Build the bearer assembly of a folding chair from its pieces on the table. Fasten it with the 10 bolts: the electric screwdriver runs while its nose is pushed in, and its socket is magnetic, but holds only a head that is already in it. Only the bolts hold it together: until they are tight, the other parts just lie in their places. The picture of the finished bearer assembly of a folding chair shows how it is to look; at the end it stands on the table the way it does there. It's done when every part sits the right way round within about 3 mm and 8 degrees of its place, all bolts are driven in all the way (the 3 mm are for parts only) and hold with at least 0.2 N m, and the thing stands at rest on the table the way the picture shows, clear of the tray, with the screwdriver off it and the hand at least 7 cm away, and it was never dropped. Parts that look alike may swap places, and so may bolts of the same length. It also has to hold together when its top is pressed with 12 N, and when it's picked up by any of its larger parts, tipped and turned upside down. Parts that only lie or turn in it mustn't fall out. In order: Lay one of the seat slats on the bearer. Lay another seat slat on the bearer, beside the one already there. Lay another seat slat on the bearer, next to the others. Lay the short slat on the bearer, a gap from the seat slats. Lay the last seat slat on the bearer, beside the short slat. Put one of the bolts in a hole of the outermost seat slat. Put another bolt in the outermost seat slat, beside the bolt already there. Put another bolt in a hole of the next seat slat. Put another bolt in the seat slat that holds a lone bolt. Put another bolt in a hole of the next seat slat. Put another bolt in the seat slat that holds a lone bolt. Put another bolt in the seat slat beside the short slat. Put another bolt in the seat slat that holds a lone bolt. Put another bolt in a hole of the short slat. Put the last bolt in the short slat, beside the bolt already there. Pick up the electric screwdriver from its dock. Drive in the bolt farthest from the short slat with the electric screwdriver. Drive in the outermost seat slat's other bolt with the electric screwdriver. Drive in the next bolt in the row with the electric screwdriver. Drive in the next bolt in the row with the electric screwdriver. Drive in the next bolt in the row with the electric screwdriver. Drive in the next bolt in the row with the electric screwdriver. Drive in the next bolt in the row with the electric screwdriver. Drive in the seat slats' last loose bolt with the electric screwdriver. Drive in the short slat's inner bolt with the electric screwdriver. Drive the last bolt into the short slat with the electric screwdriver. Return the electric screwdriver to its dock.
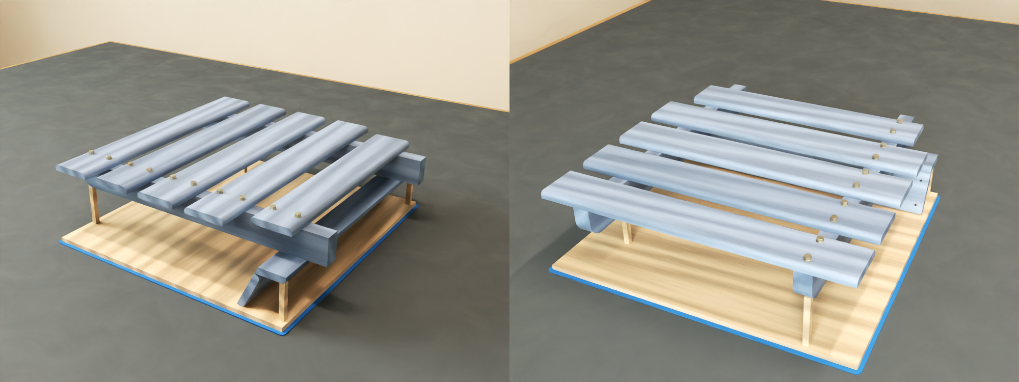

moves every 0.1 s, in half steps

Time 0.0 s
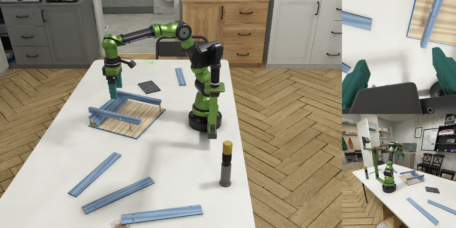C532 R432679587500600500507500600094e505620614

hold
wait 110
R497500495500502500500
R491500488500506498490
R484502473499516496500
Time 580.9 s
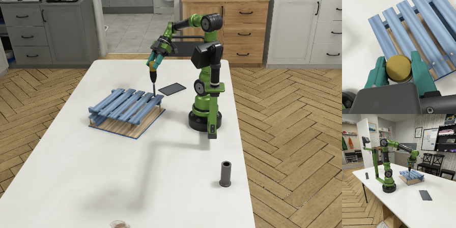C532 R466678651451570449428500569036e538614620

R502504502
R500504502
R500504500
R500506500
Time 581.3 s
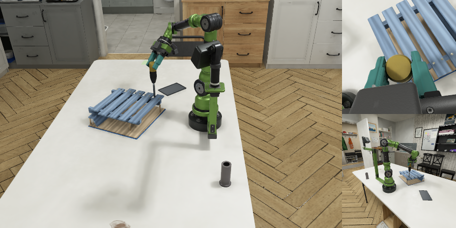C532 R466678651451570449428500569036e538614620

hold
hold
R500506500
hold
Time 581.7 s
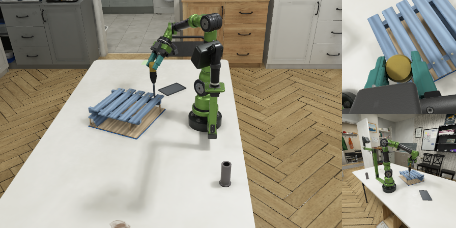C532 R466679651451570449428500569036e537614621

R500506500
R500506500
hold
hold
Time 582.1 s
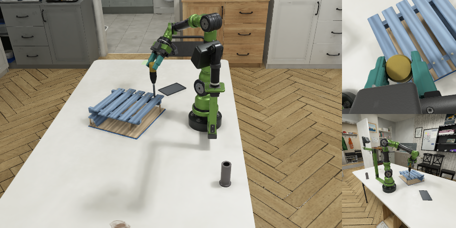C532 R466679651451570448428500569036e537614621

hold
hold
hold
hold
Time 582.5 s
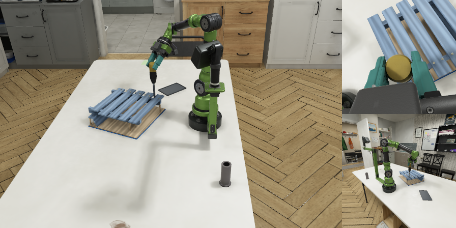C532 R466679651451570448428500569036e537614621

hold
hold
hold
R500508500
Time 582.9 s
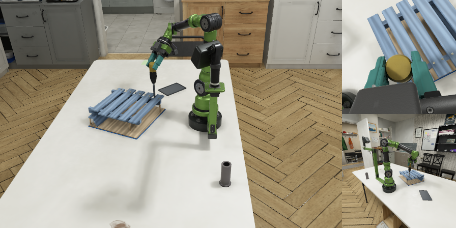C532 R466679651451570448428500569036e537614621

R500512500
hold
hold
R500508500
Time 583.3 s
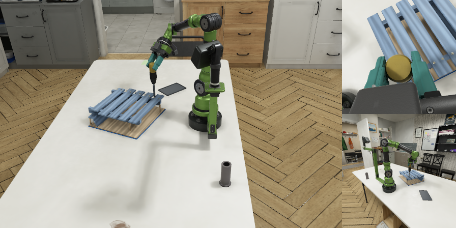C532 R466679651451570448428501570036e537614621

hold
hold
hold
hold
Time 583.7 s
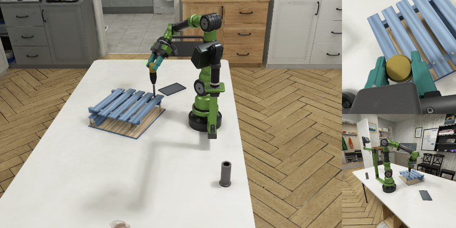C532 R466680651451570448428501570036e537614621

hold
hold
R502508500
hold
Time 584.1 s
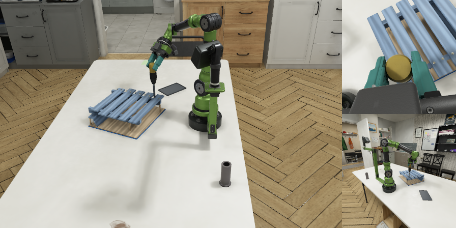C532 R466680651451570448428501569036e537614621

R500508500
hold
R500510500
hold
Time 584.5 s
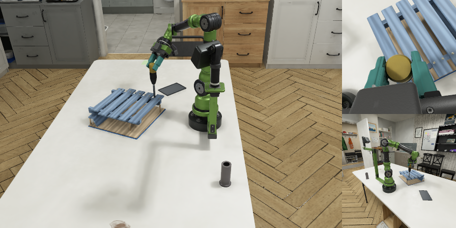C532 R466680651451570448428501570036e537614621

hold
hold
hold
hold
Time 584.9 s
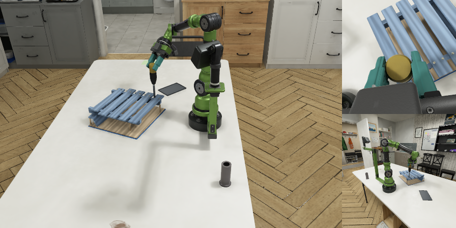C532 R466680651451570448428501570036e537614621

hold
hold
hold
hold
